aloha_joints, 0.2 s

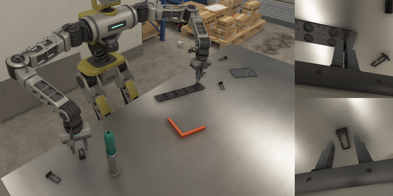R joints 80 77 -98 90 -92 73 37, 405 -466 808, 0 0 -100, -42 -91 0, 40. L joints 83 59 -97 99 -95 79 -161, 445 297 828, 0 0 -100, 37 93 0, 4. Torso joints 366. Base. Camera 1062 -726 1590, -56 55 -62, 70 71 0
[1.454, 1.025, -1.688, 1.724, -1.664, 1.370, -2.805, 0.04, 1.402, 1.350, -1.709, 1.563, -1.603, 1.269, 0.652, 0.36, 0.366, 0.000, 0.000, 0.000]

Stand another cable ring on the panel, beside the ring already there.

[1.446, 1.026, -1.690, 1.719, -1.669, 1.361, -2.809, 0.00, 1.368, 1.332, -1.720, 1.546, -1.609, 1.224, 0.648, 0.34, 0.366, 0.000, 0.000, 0.000]
